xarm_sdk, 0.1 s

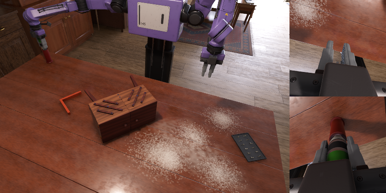R 329 -747 136, -1 0 -100, -24 -97 0, 37. L 420 380 272, 0 0 -100, 10 -100 0, 20. Base. Camera 1194 337 785, -69 -24 -69, -35 94 3
right.set_servo_cartesian([328.8, -747.4, 136.3, 179.7, 0.3, -13.8])
right.set_gripper_position(335)
left.set_servo_cartesian([420.2, 379.5, 272.3, -179.9, 0.2, 5.6])
left.set_gripper_position(181)
base.move(0.0, 0.0, 0.0)

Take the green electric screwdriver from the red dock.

right.set_servo_cartesian([329.9, -746.5, 175.3, 179.7, 0.2, -13.8])
right.set_gripper_position(245)
left.set_servo_cartesian([420.1, 380.4, 272.2, -180.0, 0.1, 5.6])
